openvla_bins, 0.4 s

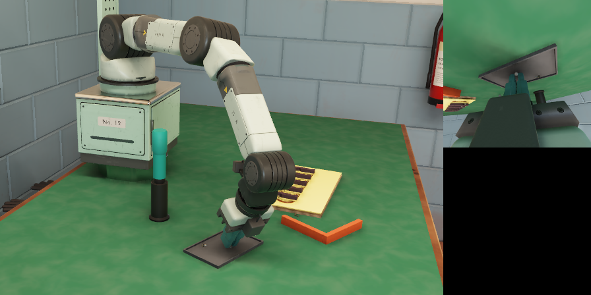R 18 190 1142, -31 66 69, -86 13 -50, 6. Camera 552, 4 -95 -31

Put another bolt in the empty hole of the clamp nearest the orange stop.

129 124 128 125 190 148 10
